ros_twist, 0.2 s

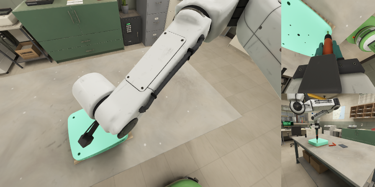R 644 221 973, 0 1 -100, -65 -76 0, 30. Base. Head -20 56. Camera 509 171 1369, 52 -19 -83, -34 -94 0

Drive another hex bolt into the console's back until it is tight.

twist: {linear: {x: 0.000, y: 0.000, z: 0.000}, angular: {x: 0.00, y: 0.00, z: 0.00}}
gripper: {position: 0.001}
cmd_vel: {linear: {x: 0.000, y: 0.000}, angular: {z: 0.00}}
head: {pan: 0.00, tilt: 0.00}
